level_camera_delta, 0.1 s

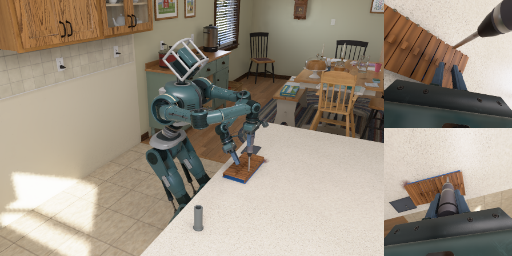R 315 761 1596, 0 100 1, -54 0 -84, 33. L 257 901 1637, 43 83 -36, -30 -24 -92, 20. Base. Camera 985, 0 39 92, 100 0 0

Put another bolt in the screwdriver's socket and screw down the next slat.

R500498500500500500468 L499504496515518485500 B500500500
